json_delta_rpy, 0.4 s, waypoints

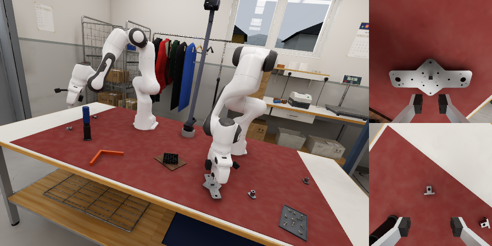R 386 -720 176, 19 -25 -95, -79 -61 0, 61. L 521 284 63, -1 0 -100, 91 42 0, 24. Camera 1262 304 576, -90 -25 -35, -31 94 13

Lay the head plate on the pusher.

{"right": {"position": {"x": 0.2, "y": 0.3, "z": 0.0}}, "left": {"position": {"x": -0.1, "y": 0.2, "z": -37.6}, "rotation": {"roll": 0.0, "pitch": -0.4, "yaw": 0.1}}}
